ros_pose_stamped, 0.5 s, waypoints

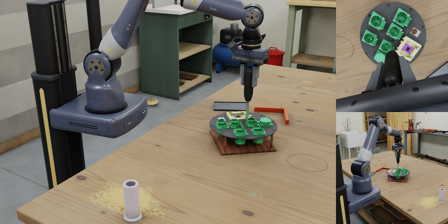R 585 85 219, 0 1 -100, -97 26 0, 31. Base. Camera 859 -1240 652, -37 85 -38, 92 39 -2
pose: {position: {x: 0.5852, y: 0.0850, z: 0.2190}, orientation: {x: -0.609, y: 0.793, z: 0.003, w: 0.002}}
gripper: {position: 0.0313}
base: {forward: 0.0000, left: 0.0000, turn_left: 0.000}

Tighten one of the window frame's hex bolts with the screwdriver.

pose: {position: {x: 0.5848, y: 0.0852, z: 0.2247}, orientation: {x: -0.630, y: 0.777, z: 0.003, w: 0.001}}
gripper: {position: 0.0000}
base: {forward: 0.0000, left: -0.0002, turn_left: 0.000}
